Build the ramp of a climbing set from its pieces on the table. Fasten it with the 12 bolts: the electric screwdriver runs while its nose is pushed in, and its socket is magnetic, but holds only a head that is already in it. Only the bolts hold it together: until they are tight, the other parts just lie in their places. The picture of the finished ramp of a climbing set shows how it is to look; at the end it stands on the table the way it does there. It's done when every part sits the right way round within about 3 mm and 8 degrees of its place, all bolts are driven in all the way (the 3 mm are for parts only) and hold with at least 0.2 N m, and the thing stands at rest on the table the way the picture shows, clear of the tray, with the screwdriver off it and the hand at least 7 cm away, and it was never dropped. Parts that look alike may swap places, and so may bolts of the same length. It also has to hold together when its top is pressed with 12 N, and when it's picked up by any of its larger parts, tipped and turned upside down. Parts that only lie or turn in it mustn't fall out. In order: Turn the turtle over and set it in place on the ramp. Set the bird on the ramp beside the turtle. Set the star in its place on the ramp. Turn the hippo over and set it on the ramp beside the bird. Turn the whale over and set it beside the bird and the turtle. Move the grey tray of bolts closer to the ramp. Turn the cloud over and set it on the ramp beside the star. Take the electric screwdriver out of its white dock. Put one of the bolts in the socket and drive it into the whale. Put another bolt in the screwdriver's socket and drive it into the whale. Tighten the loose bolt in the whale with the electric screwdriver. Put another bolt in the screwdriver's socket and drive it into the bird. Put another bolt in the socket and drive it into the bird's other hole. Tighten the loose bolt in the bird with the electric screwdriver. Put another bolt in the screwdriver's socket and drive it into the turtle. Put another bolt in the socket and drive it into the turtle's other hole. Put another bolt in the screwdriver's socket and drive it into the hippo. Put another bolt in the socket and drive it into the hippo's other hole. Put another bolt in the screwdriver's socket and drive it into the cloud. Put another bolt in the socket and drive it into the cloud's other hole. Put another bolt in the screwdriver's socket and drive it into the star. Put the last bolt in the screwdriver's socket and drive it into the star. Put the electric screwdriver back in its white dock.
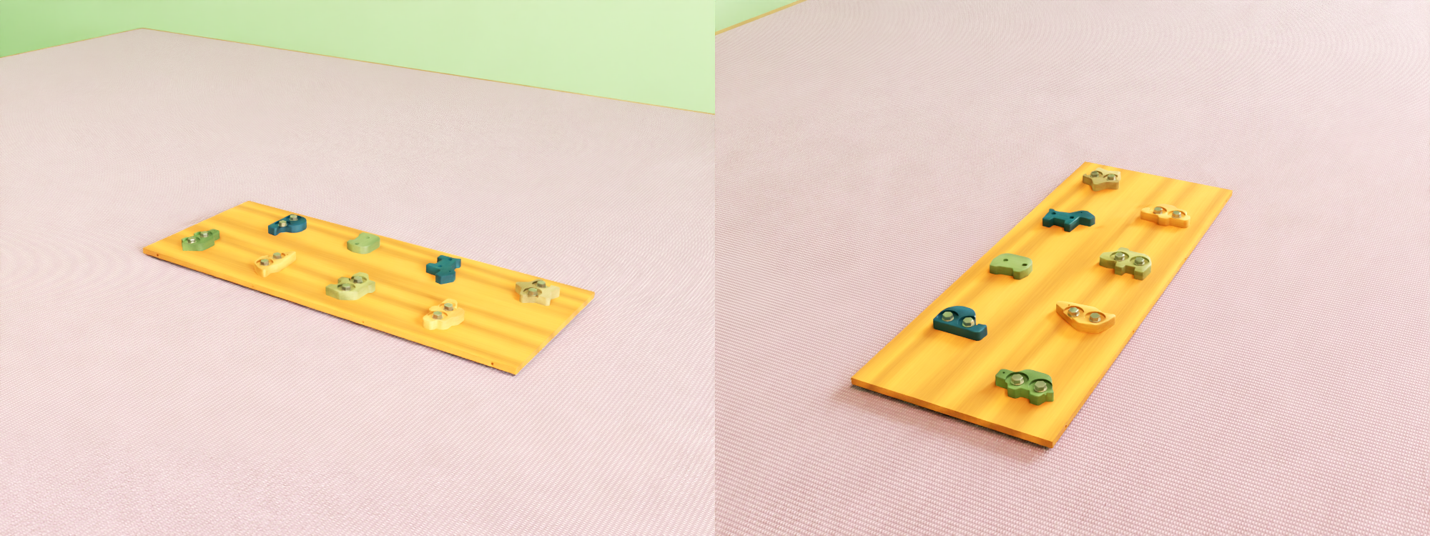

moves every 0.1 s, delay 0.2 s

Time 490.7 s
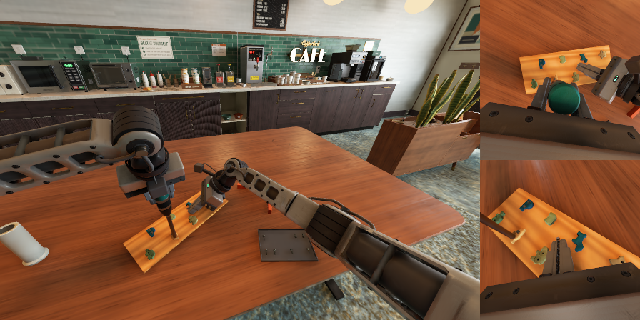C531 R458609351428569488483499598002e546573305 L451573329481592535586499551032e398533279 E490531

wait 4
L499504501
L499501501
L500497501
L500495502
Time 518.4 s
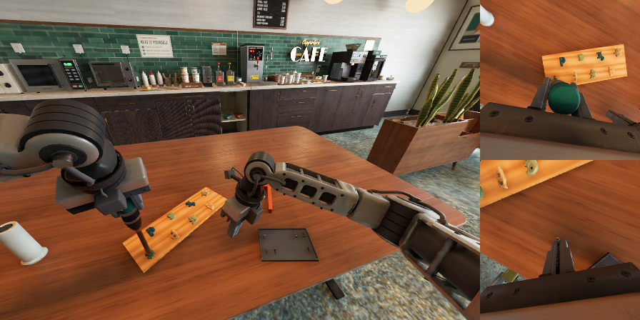C531 R492603325468595494556524579003e578566304 L441568315480592535586499550033e386526266 E490531

R449497514511474513500
R449498513512474513500
R452499512513475513500
R458500511513477512500
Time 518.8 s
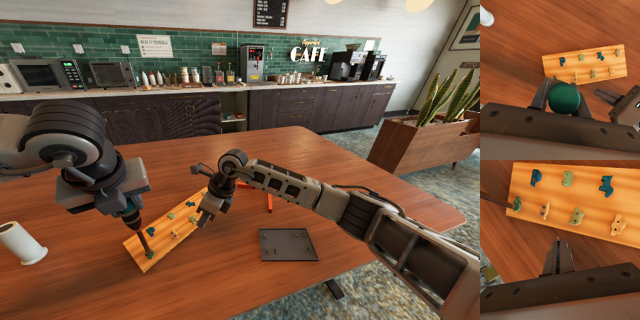C531 R469601332454588492515517597003e562566308 L441568315480592535586499550033e386526266 E490531

R469505508510483509500
R482513505505492505500
R492517502
R498513501
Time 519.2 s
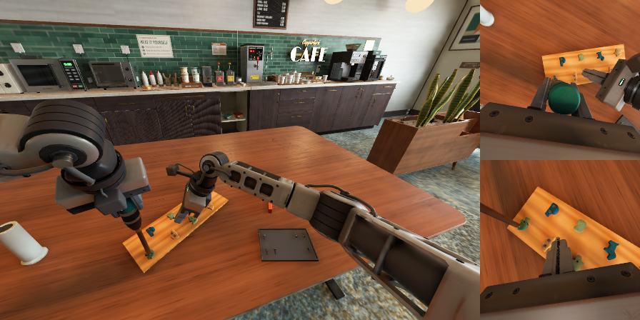C531 R453603336444582490483501599003e548566308 L441568315480592535586499550033e386526266 E490531

R500510500
R502510500
R502509500
R503511501500500499500
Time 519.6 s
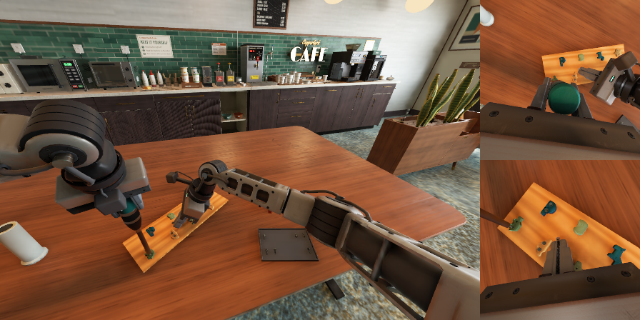C531 R451608336443581490483500599003e546568307 L441568315480592535586499550033e386526266 E490531

R504513501
hold
hold
hold
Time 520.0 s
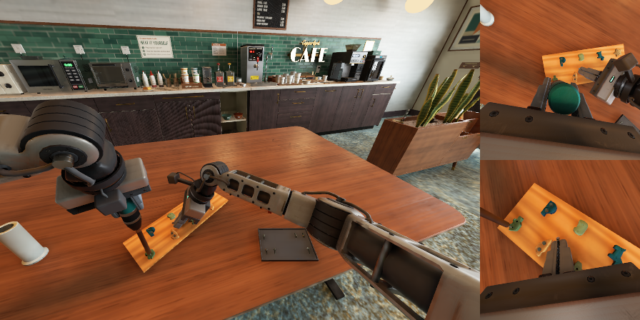C531 R451608336441580490482499598003e546569307 L441568315480592535586499550033e386527266 E490531

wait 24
L500500502
hold
L500501501
L500503501
L500503501
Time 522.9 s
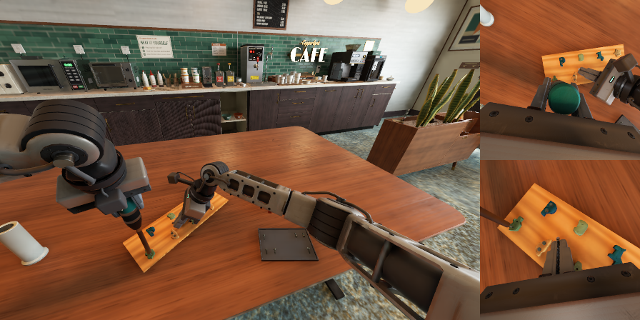C531 R451608336441580490482499598003e546569307 L441568315480592535586499550033e386527266 E490531

L500502501
hold
hold
hold
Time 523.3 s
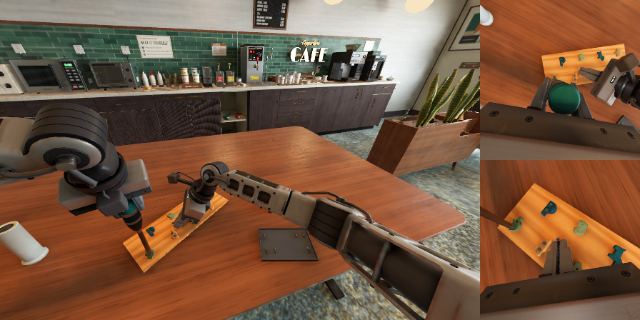C531 R451608336441580490482499598003e546569307 L441569315480592535586499550033e386527266 E490531

hold
hold
Le500510502
hold
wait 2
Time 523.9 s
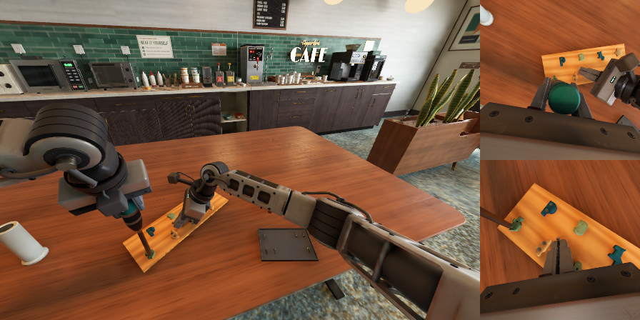C531 R451608336441580490482499598003e546569307 L441569315480592535586499550033e386529267 E490531

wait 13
L500500500
L500500499500500501500
hold
hold
